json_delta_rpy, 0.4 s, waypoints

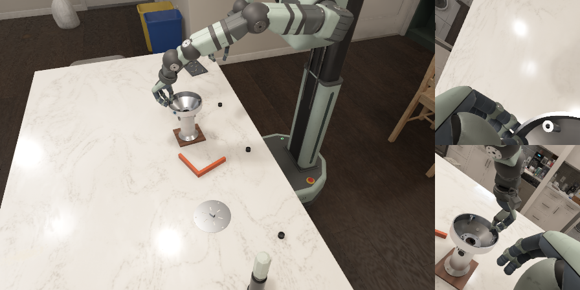R 439 60 1041, 10 33 -94, 99 1 11, 30, tips 13 18 104, 20 61 105, 5 60 105, -9 34 55. L 663 121 929, -21 10 -97, -79 57 23, 0, tips 13 -28 104, 18 -42 105, 3 -40 105, -10 -38 103. Base. Camera 752 1074 1613, -21 -68 -70, -96 29 -1

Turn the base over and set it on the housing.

{"right": {"position": {"x": 0.1, "y": -0.1, "z": 0.0}, "thumb": {"thumb_x": 0.0, "thumb_y": 0.2, "thumb_z": 0.0}, "index": {"index_x": 0.0, "index_y": 0.2, "index_z": 0.0}, "middle": {"middle_x": 0.0, "middle_y": -0.2, "middle_z": 0.1}, "ring": {"ring_x": 0.0, "ring_y": 0.0, "ring_z": 0.1}}, "left": {"position": {"x": -0.5, "y": 0.1, "z": -0.5}, "rotation": {"roll": 0.1, "pitch": 0.1, "yaw": 0.0}, "grip": 0.21, "thumb": {"thumb_x": 0.0, "thumb_y": 7.9, "thumb_z": -0.5}, "index": {"index_x": -0.1, "index_y": -12.3, "index_z": 0.0}, "middle": {"middle_x": 0.2, "middle_y": -13.1, "middle_z": 0.0}, "ring": {"ring_x": 0.0, "ring_y": -13.8, "ring_z": 0.9}}, "base": {"forward": 0.0, "left": -0.1, "turn_left": 0.0}}
